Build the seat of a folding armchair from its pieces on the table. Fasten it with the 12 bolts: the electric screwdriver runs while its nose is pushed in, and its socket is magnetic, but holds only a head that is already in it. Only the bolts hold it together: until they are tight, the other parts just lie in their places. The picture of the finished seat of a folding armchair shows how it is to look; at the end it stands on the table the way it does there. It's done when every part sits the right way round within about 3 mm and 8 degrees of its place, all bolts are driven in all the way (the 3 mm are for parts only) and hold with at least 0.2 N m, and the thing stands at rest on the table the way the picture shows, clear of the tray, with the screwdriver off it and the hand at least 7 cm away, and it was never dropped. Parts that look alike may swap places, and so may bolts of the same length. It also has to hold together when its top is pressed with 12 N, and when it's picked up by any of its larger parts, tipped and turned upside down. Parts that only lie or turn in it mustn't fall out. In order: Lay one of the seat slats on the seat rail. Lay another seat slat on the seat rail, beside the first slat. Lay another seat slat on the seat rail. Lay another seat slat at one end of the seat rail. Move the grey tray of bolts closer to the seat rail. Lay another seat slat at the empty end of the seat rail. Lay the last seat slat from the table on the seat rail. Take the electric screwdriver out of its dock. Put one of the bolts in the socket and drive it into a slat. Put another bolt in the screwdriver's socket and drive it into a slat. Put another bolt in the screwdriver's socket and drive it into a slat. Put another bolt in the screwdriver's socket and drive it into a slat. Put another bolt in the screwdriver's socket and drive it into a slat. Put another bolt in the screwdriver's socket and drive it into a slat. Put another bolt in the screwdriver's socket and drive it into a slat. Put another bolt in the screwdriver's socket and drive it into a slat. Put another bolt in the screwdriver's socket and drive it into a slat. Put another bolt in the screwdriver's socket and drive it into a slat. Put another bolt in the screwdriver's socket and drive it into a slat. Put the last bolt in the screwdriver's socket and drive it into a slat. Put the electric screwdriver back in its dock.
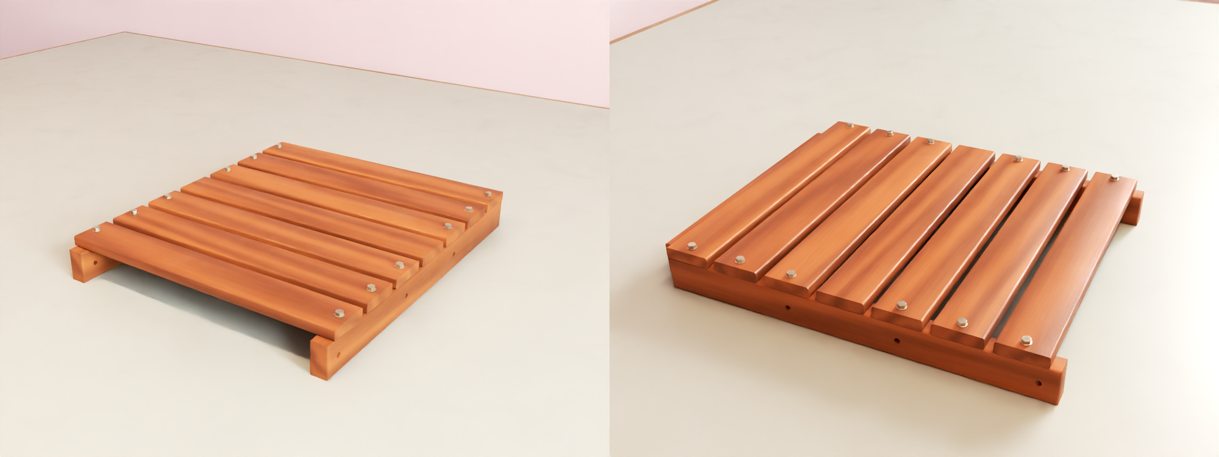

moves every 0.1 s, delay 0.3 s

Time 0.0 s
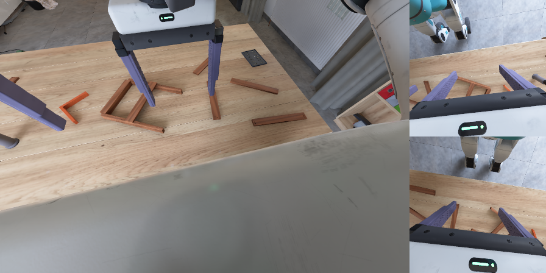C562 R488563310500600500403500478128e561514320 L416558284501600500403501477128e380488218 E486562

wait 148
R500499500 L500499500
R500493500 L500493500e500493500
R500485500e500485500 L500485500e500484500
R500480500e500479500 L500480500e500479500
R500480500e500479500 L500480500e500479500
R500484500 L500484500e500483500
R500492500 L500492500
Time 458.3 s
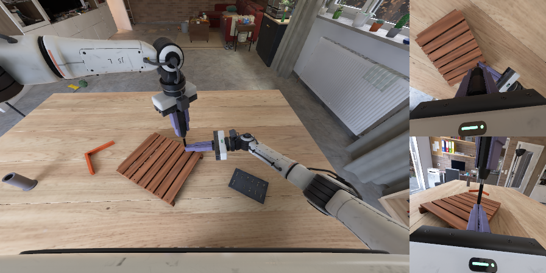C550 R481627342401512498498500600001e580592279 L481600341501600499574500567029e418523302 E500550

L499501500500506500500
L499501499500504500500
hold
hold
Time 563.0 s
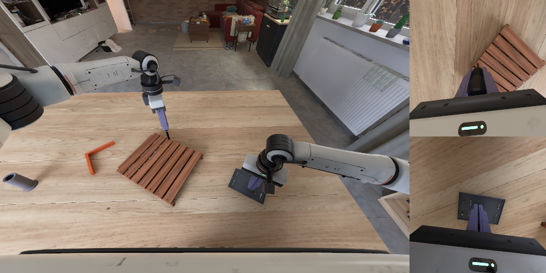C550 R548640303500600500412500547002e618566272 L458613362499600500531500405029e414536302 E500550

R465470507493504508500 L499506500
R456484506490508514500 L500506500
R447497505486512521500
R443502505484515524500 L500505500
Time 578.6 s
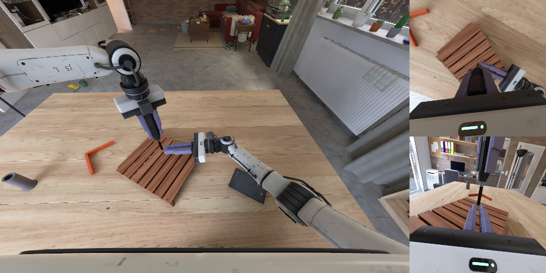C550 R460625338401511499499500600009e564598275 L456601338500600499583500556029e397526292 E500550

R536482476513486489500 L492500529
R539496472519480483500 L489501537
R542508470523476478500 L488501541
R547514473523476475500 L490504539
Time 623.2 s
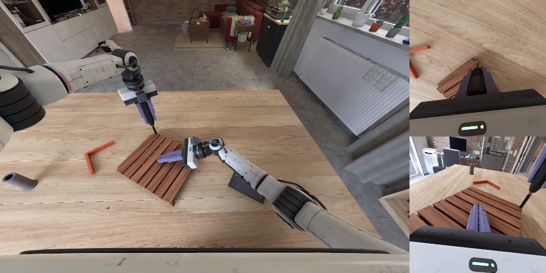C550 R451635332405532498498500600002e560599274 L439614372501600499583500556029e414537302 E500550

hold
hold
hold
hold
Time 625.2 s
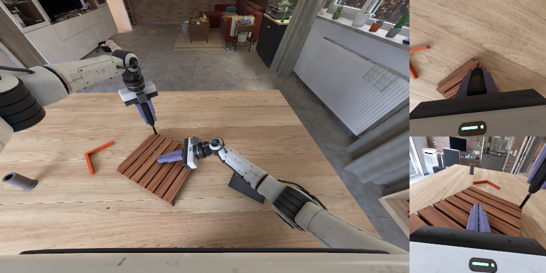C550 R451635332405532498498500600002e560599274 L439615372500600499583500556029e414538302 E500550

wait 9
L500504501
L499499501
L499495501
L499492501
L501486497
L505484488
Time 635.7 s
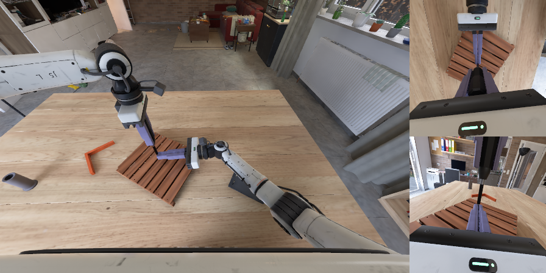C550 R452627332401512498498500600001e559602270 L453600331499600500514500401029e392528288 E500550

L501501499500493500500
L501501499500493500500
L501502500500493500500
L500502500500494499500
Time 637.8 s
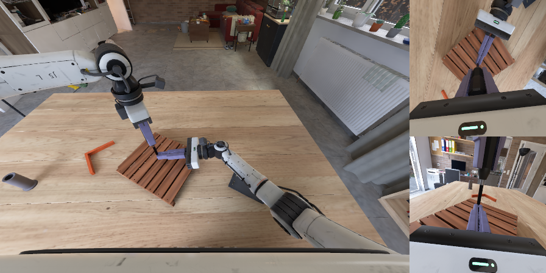C550 R452626332401512498498500600001e559602270 L453600331499600500553501415029e392528288 E500550

L500501499500455499500
L500501499500455499500e500497500
L500500500500455499500
L500500500499455499500
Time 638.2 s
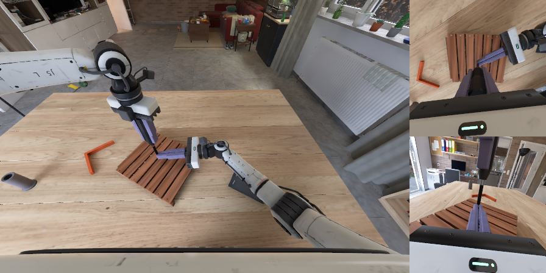C550 R453626332401512498498500600001e559602270 L453600331499600500597501477029e392526288 E500550

L500501499499457499500
L500501499500465500500
hold
L500500500500500499500
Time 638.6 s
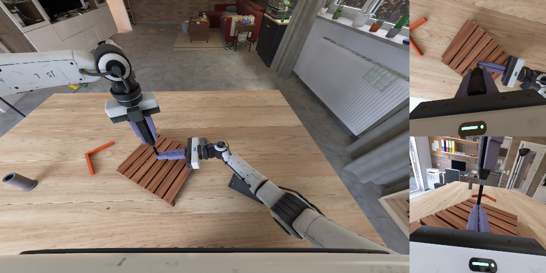C550 R452627332401512498498500600002e559602270 L453600332500600499589501545029e392526288 E500550

L500501500500506499500
L501501499500507500500
L501501499500508500500
L501501500499508499500
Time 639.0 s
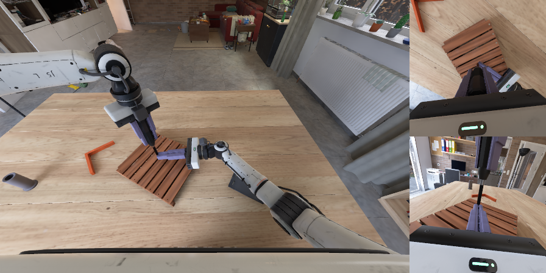C550 R452627332401512498498500600002e559602270 L452600331500600499573501569029e392526288 E500550

L500501500499507499500e500498500
Re498502498 L500501500500506500500
hold
R500498500500500501500
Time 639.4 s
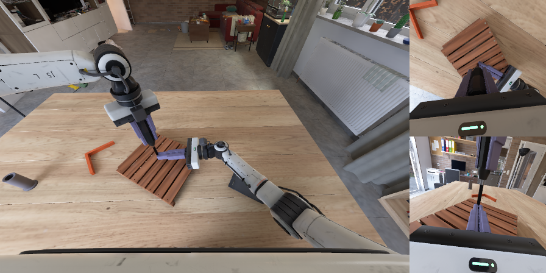C550 R452627332401512498498500600002e559602270 L452600331500600499580501561029e392526288 E500550

hold
hold
hold
hold
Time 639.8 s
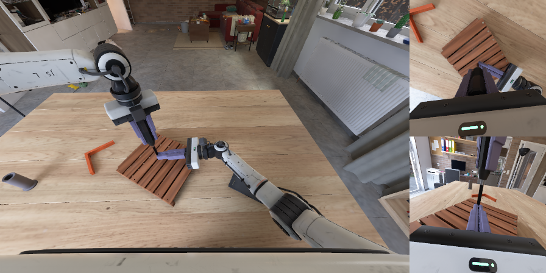C550 R452626332401512498498500600002e558602269 L453600331500600499583501556029e392525288 E500550

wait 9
R500499500500500501514
R499499500500500501508
hold
hold
R502503499
hold
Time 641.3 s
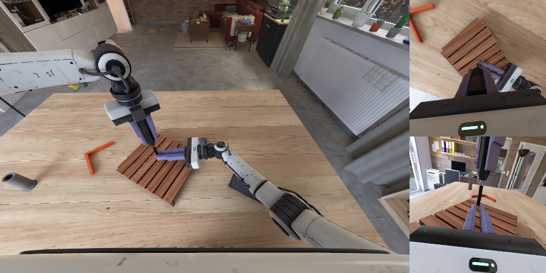C550 R452626332401511498498500600016e558602270 L452601331500600499583501556029e392525288 E500550

R501502500500501499497
hold
R500501500500500500500
R500501500
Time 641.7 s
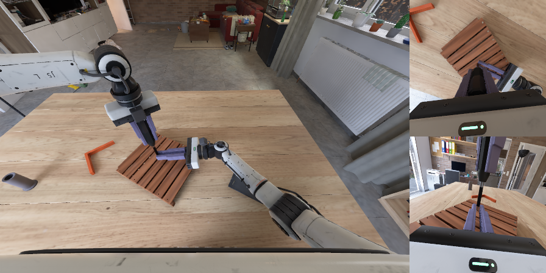C550 R452626332401511498498500600010e558602270 L453601331500600499583500556029e392526288 E500550

hold
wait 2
R505501500
R511499499
R520495499
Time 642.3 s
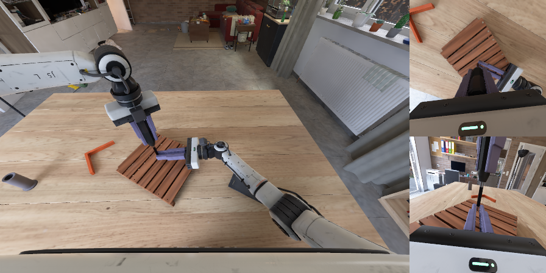C550 R452626332401511499499500600009e558602269 L452601331500600499583501556029e392526288 E500550

R527489499 L496499500500500502500
R530479497499500500505 L493500498
R530470493499499499500 L489499496
R532472487493498494500 L477500493
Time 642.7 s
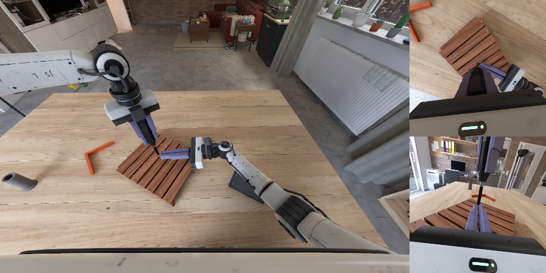C550 R458624332401512499499500600004e562603268 L453601331501600499583500556029e391526288 E500550

R534482480484496487500 L466501490
R536495475476496481500 L459501488
R538506472470498476500 L456500488
R539511473469503472500 L455500487e476502467
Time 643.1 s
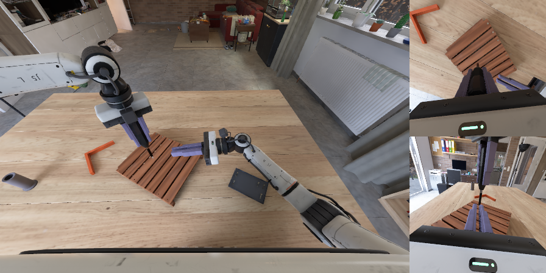C550 R472614327402519496498509600009e578602266 L445601329500600499583500556029e387526284 E500550

R541511477471508469500e528473512 L454501486
R542510482474513468500 L458504487
R542510487477517468500 L463508488
R543509491480522469500 L475510492
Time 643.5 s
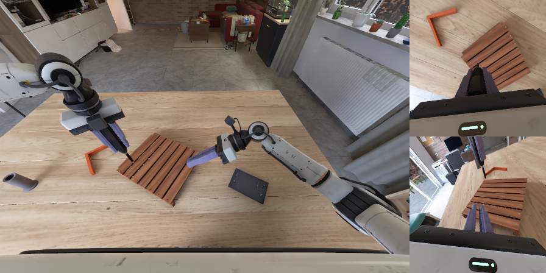C550 R489617315415550483511550586009e596592270 L425602324501600499583500556029e376529270 E500550

R542508493482526470500 L489514495
R542505495485529472500 L498511499
R542502498489531473500 L501504500
R541500498492534475500
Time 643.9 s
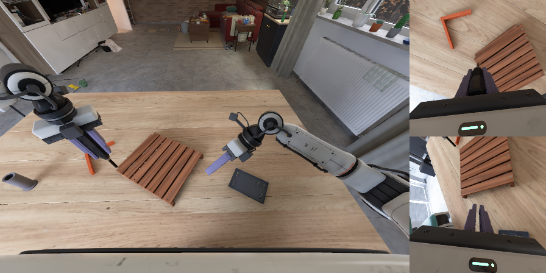C550 R509621309440578483560558555009e606581274 L411606320501600499583500556029e369532258 E500550

R540498498494536477500
R540498498496537478500
R540498499499538479500 L500499500
R540507497500533482500
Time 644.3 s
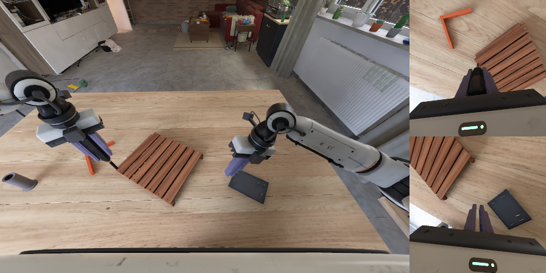C550 R528621307468595492594532507009e611573275 L411608320500600499583500556029e369533258 E500550

R540521494500526487500
R535531493500517492500
R527536493500507496500
R519532494
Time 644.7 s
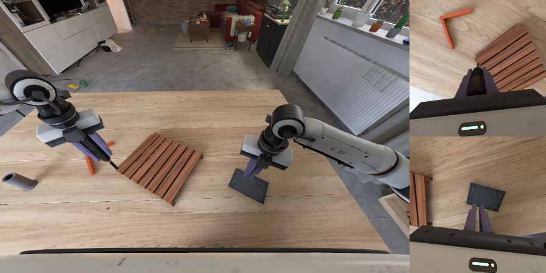C550 R543622306492600499592507461009e614569275 L411608320500600499583500556029e369533258 E500550

R512522496
R507512498
hold
hold
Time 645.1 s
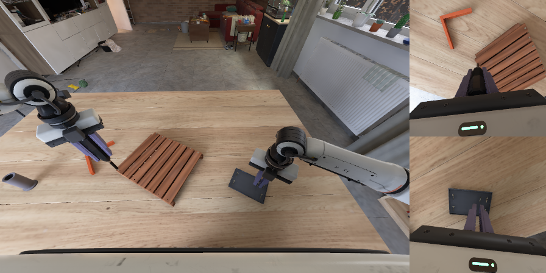C550 R556636302500600500585500447009e620571266 L411608320500600499583500556029e369533258 E500550

R500500500
hold
hold
hold
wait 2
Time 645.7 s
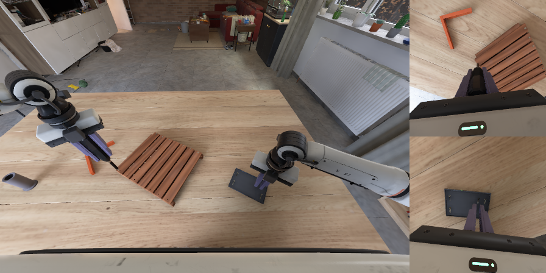C550 R558639302500600500585500447009e621571264 L411608320500600499583500556029e369533258 E500550

hold
hold
hold
hold
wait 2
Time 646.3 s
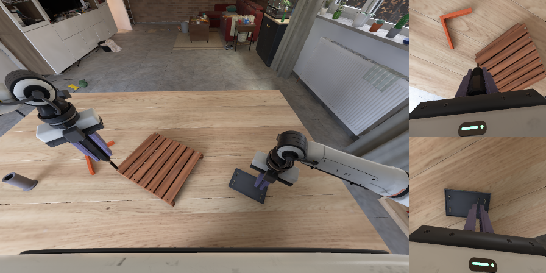C550 R558639302500600500585500447009e621571264 L411608320500600499583500556029e369533258 E500550

hold
hold
hold
hold
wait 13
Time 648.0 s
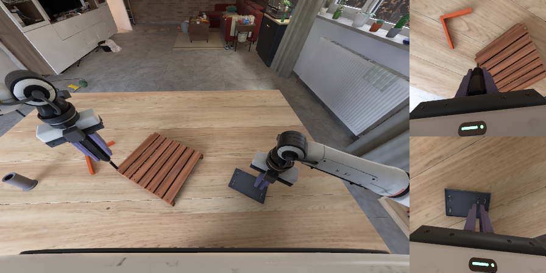C550 R558639302500600500585500447009e621571264 L411608320500600499583500556029e369533258 E500550

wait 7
R500501501500501500500
R501504503 L500500502
R502507504500502500500 L500500503
R502508504500502500500 L500501502
R501507504500502500500 L499501500
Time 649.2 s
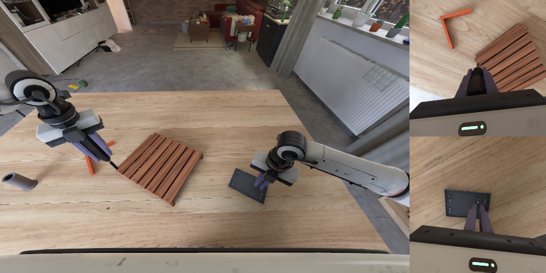C550 R558639302500600500584500446009e621571264 L411608320500600499583500556029e369533258 E500550

R501506502 L499501500
R500506500 L500501500
R500505500 L500501500
R500504500 L500501499
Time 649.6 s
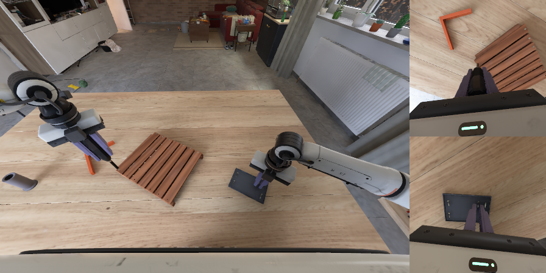C550 R558643304500600500583500444009e620572264 L411609320500600499583500556029e369533258 E500550

R500503500
R500502500 L500501499
R500502500 L500501500
R500502500
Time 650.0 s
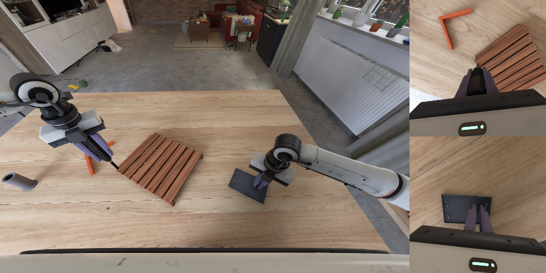C550 R559645304500600500583500444009e620573263 L411610320500600499583500556029e369533258 E500550

L501500500
R500501500 L501501500
R500501499 L500501500
R500501499500500500491 L500501500
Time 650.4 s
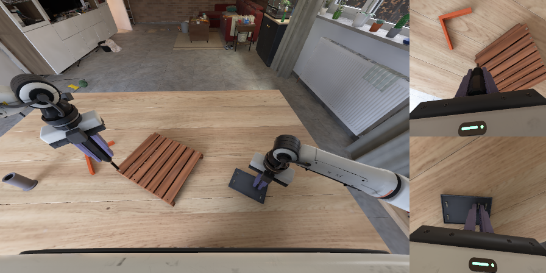C550 R558646304500600500583500444009e620573263 L411611320500600499583500556029e369533258 E500550

L500501500e500497500
R500501500500500500500
L500499500
hold
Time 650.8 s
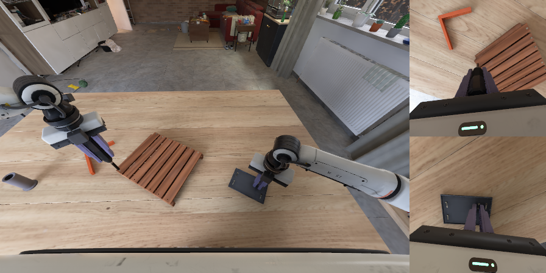C550 R558646304500600500583500444009e620574263 L411612320500600499583500556029e369534259 E500550

hold
L500499500
R501501499
hold
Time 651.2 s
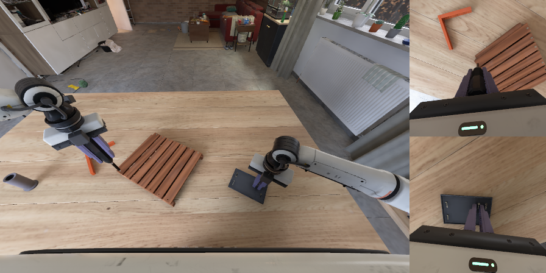C550 R558647304500600500583500444009e620574263 L411613320500600499583500556029e369534259 E500550

hold
hold
hold
hold
hold
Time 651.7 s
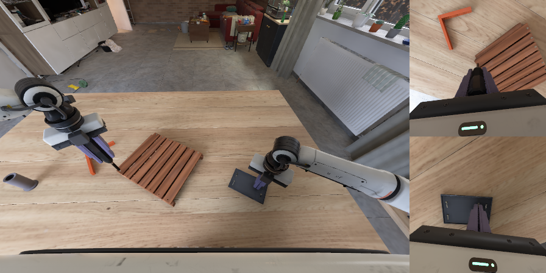C550 R558647304500600500583500444002e620574263 L411613320500600499583500556029e369534259 E500550

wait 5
R501500500
R500493500 L500501500
R500484500 L499502500
R496474501 L499502500
R491468501 L500502500
R482462503500499500500 L500503500
R474460504500497501500 L500503500
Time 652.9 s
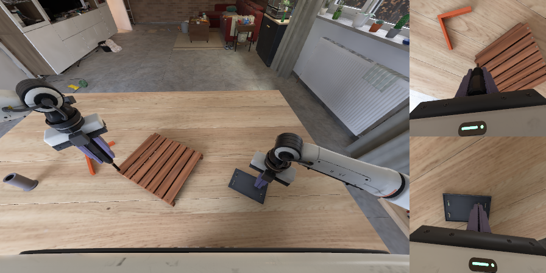C550 R558642304500600500583500444002e620573263 L411613320501600499583500556029e369534259 E500550

R464465505500489506500 L500505500
R456473505501479511500 L500506500
R451486504502470516500
R449498504503464520500 L499504500
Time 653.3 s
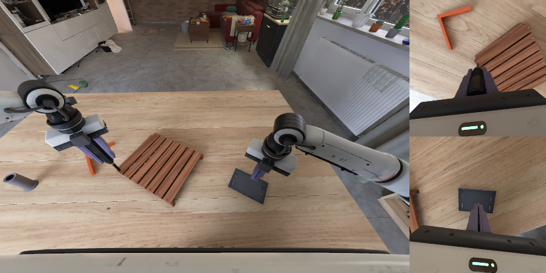C550 R549625306498600501585502448002e616571271 L411614320500600499583500556029e369534259 E500550

R448502505506462522500 L499505500
R447502505509462523500
R446500505513464524500
R446499505516466525500
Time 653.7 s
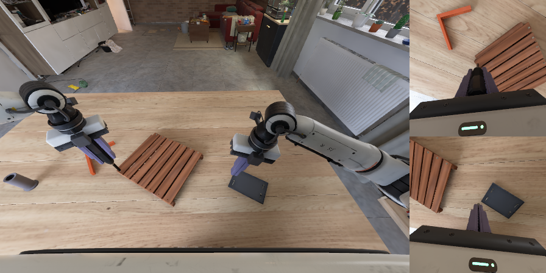C550 R527620308473596497596526494002e610572277 L411614320500600499583500556029e369534259 E500550

R447498505520468525500
R447496507523470525500
R449494508526473526500
R450492509528476526500 L500505500
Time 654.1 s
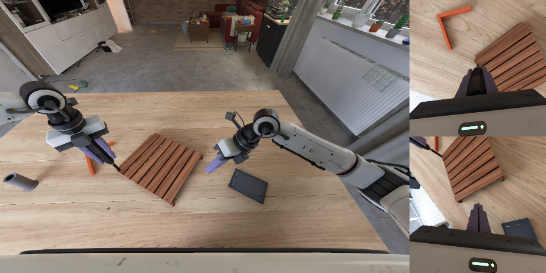C550 R503620311443582493569552550002e604578277 L411615320500600499583500556029e369534259 E500550

R452492511532480525500
R453494514534484524500
R455504514530489521500
R458517512523492516500
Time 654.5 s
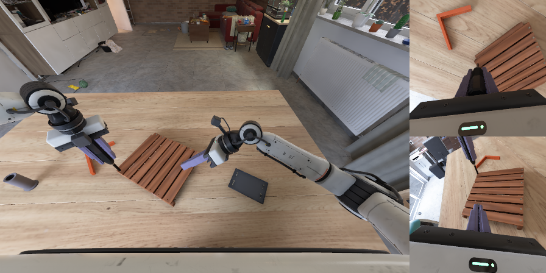C550 R480616315419558493521540589002e596587276 L411615321500600499583501556029e369534259 E500550

R465530509514496509500
R471539506506500503500
R473536504 L500505500
R473528503
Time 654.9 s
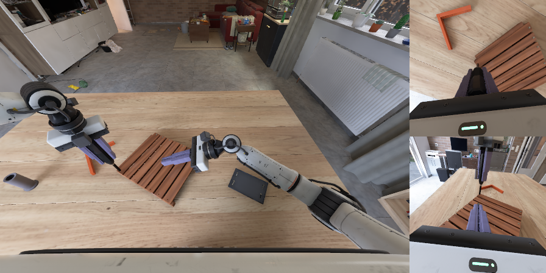C550 R460619320406535497498503600002e582597272 L411615320500600499583501556029e369534260 E500550

R480519501
R489511500
R496508501
R498507501 L499505500
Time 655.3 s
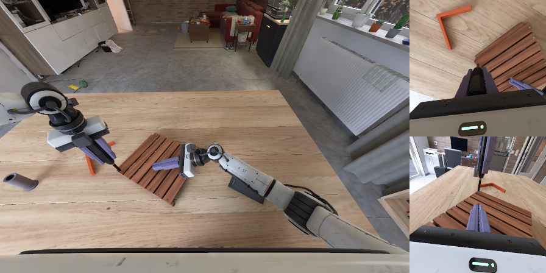C550 R448633322406533498498500600002e568601271 L411615320500600499583501556029e369534260 E500550

R500507501
R501507500
hold
L500505500
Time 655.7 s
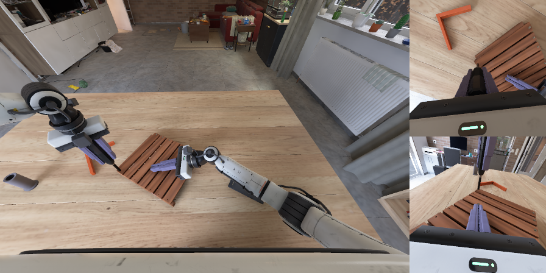C550 R446636322406534499499500600002e564601271 L411615321500600499583500556029e369534260 E500550

hold
hold
hold
L500505500
